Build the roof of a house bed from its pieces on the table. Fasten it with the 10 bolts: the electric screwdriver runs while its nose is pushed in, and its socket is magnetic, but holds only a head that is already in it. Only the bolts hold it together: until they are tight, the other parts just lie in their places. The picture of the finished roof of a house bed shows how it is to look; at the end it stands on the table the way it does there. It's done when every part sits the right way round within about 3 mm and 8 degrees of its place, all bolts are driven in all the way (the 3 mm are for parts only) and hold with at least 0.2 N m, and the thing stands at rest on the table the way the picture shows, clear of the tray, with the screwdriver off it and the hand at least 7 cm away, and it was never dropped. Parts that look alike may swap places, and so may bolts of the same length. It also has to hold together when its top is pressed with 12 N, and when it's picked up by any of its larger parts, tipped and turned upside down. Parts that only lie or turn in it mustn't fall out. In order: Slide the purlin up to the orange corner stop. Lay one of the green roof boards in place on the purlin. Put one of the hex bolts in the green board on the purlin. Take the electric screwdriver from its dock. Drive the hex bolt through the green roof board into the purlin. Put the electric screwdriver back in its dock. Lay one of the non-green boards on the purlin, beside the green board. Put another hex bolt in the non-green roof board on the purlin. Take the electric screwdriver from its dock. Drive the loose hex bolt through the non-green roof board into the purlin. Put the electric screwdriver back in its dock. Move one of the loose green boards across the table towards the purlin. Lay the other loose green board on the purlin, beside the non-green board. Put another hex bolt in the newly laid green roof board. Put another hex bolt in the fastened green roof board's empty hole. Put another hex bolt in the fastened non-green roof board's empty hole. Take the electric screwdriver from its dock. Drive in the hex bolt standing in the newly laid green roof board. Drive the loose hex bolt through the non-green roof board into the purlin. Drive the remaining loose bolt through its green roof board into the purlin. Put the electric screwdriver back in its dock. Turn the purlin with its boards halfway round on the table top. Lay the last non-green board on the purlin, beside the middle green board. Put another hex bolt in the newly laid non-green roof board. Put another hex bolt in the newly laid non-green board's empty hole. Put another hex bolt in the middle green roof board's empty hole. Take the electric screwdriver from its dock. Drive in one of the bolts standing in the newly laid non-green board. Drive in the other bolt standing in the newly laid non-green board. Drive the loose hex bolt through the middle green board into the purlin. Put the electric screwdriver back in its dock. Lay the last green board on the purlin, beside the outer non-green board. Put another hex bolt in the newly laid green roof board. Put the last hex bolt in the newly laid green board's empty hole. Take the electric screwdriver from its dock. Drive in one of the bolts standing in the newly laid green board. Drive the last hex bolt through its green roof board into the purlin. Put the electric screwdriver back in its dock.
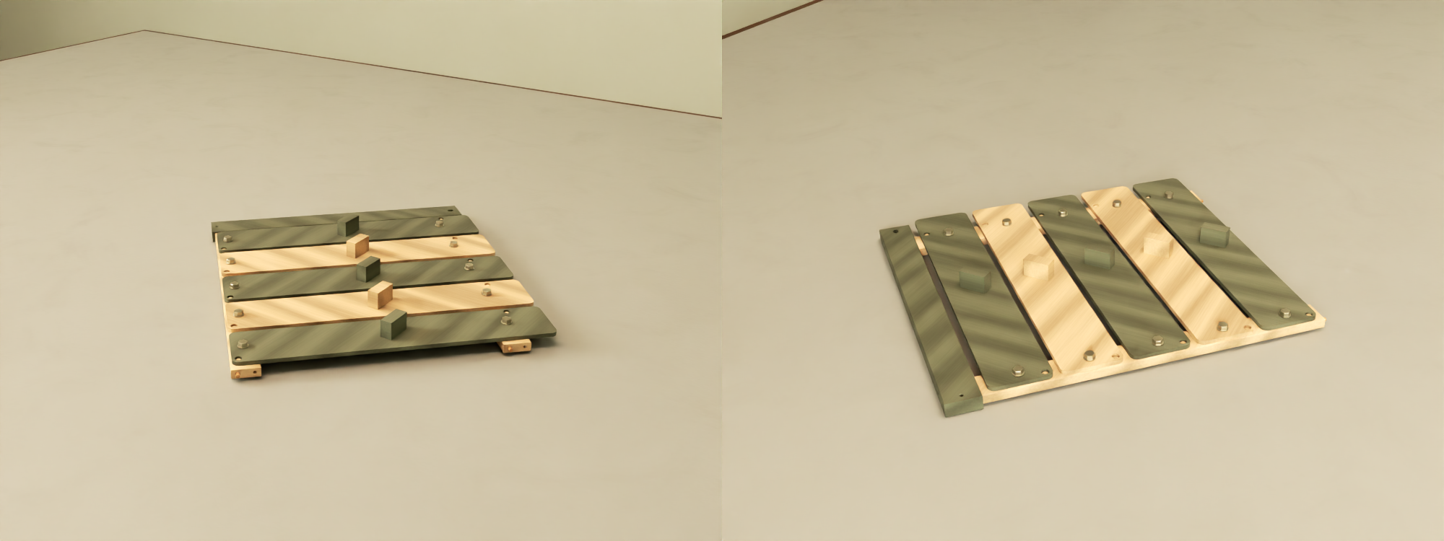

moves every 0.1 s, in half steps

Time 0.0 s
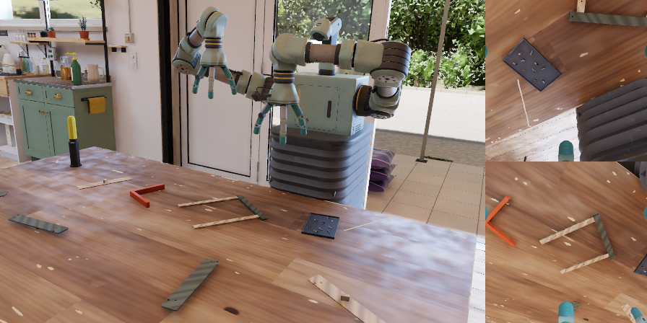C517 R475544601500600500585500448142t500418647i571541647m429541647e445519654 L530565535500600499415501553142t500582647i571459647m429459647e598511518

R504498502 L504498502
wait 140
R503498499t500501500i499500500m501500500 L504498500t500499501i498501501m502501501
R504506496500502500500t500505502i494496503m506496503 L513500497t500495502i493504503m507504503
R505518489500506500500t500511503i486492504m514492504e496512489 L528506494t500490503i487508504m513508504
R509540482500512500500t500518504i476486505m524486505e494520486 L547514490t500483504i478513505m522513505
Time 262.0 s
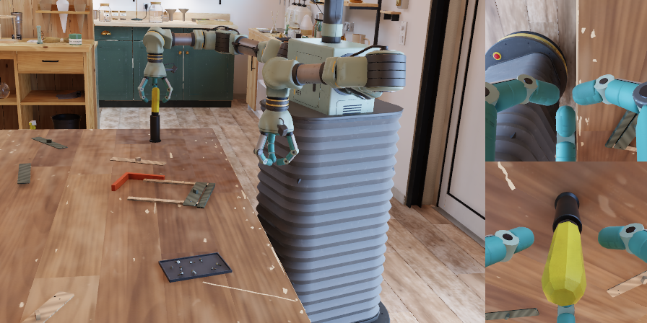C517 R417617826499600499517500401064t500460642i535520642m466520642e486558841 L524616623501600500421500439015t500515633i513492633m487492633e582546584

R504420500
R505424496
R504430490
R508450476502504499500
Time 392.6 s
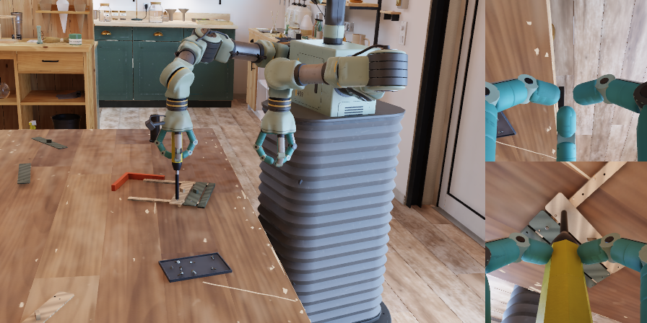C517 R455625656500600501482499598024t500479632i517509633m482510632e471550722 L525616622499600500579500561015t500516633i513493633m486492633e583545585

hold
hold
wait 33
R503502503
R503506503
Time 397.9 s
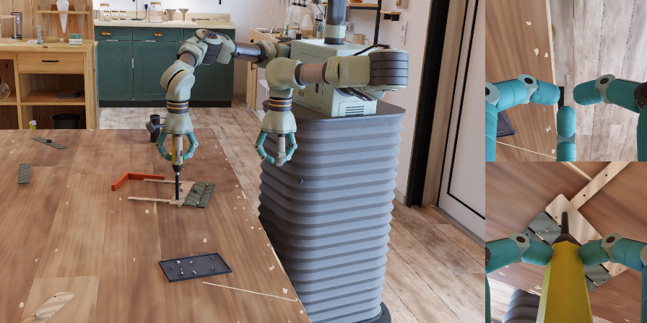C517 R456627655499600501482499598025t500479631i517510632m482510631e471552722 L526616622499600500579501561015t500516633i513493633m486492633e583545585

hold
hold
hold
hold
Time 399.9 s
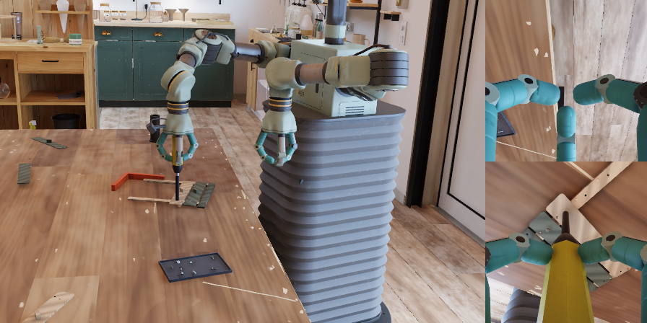C517 R456628656500600500481500598025t500479631i518510632m483511631e470552723 L526616622499600500579501561015t500516633i513493633m486492633e583545585

hold
hold
R503534507m518489487
hold
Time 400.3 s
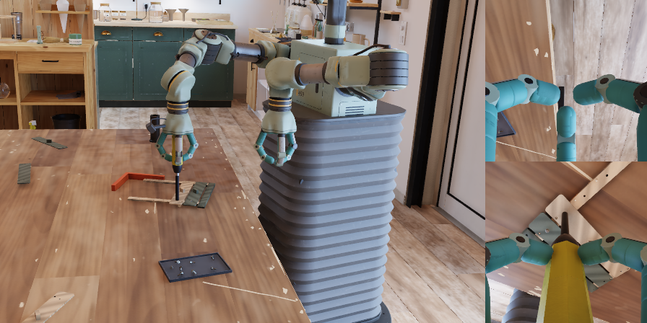C517 R456628656499600500482500598025t500479631i518510632m482511631e470552723 L526616622499600500579501561015t500516633i513493633m486492633e583545585

hold
hold
hold
hold
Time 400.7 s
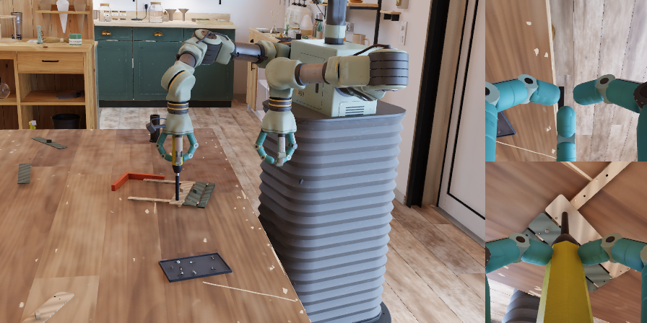C517 R456628656499600500482500598025t500479631i518510632m482511631e470552723 L526616622499600500579501561015t500516633i513493633m486492633e583545585

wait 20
R500526506t500512493i483490488m517490488
R500512504t500512494i484491489m516490490
R499502503t500511494m515491490
R499494503i485492490
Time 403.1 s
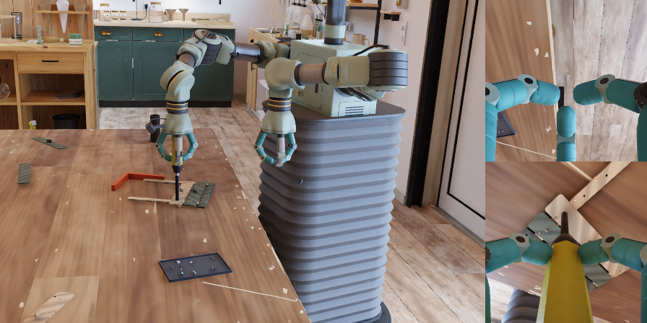C517 R455627656500600501482499598025t500479632i517510632m482510632e470552722 L525616622499600500579500561015t500516633i513493633m486492633e583545585

R500490504
R501492504t500510494i486492490m514492490
hold
Rm514492491
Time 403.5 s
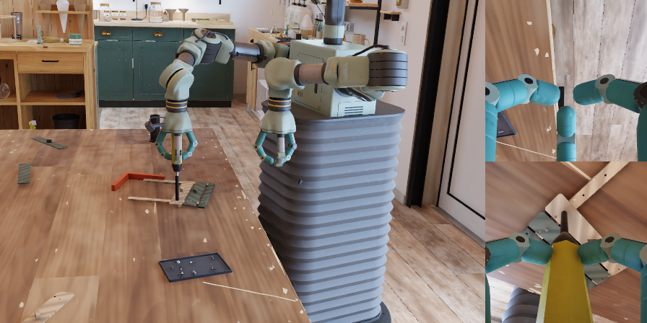C517 R455626656500600501482499598025t500479632i517509632m482510632e470551722 L525616622499600500579500561015t500516633i513493633m486492633e583545585

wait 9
Ri487492490
hold
hold
hold
hold
hold
R501498504
R502500510494500502500
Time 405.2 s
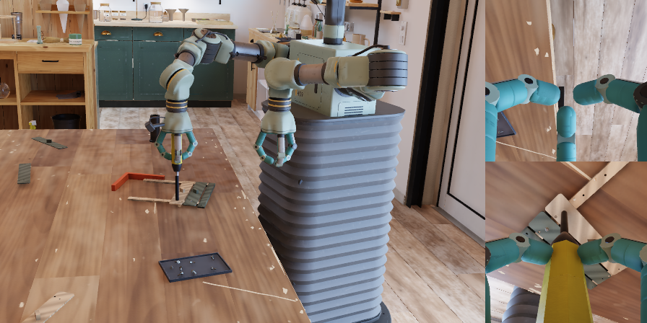C517 R455626656500600501482499598025t500479632i517509632m482510632e470551722 L525616622499600500579500561015t500516633i513493633m486492633e583545585

R503502518488500503500
R504504533475500503500
R504504543467500504500
R505506550461500505500
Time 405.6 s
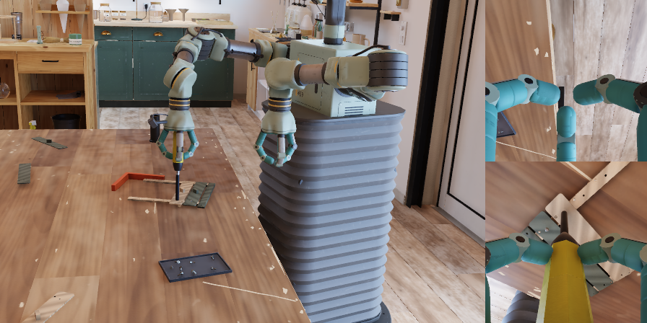C517 R456627660498599488482511598025t500479632i517509632m482510632e464550735 L525616622499600500579500561015t500516633i513493633m486492633e583545585

R507510551459500505500
R508514548461502505500i487492491m514493491
R510514546463502504500
R508510536471500503500
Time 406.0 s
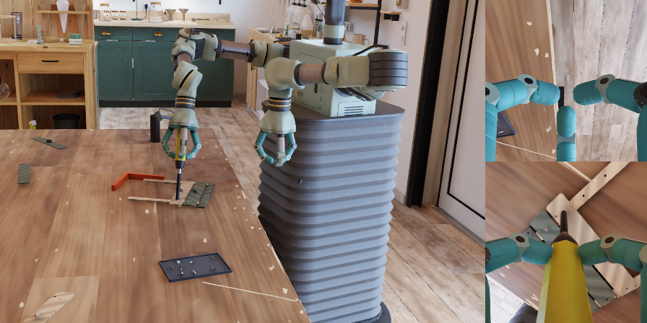C517 R457628667495593463481535592025t500479632i517510632m482510632e457554757 L525616622499600500579500561015t500516633i513493633m486492633e583545585

R507504523484500502500
R504492511494500500500t500510494
R502484506
R501478497504500500500i487492490
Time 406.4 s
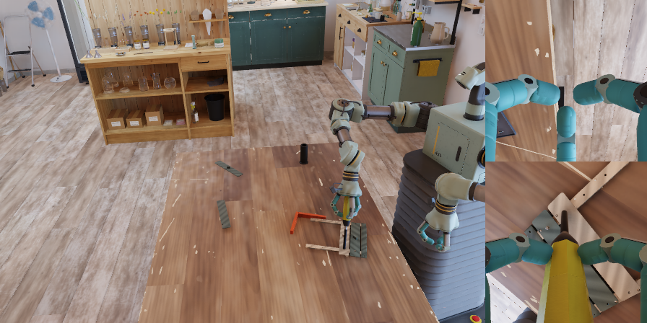C531 R590748548488590457494542590024t500479632i517509632m483510632e601676641 L650736491499600500587500549015t500516633i513493633m486492633e702665446

R498478492511500499500
R495470480520500495500
R493462472528500493500
R493450463534498492500
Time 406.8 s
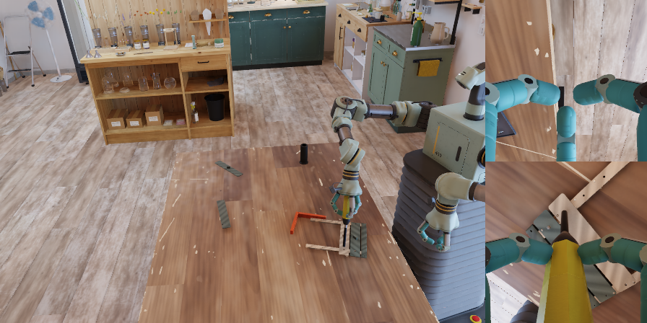C531 R589744545490594468495532595024t500479632i517509632m483510632e602670632 L650736492499600500587501549015t500516633i513493633m486492633e702665446

R491446459536500491500
R491442459538500490500m514493490
R492444461536500491500
R494456469528500493500
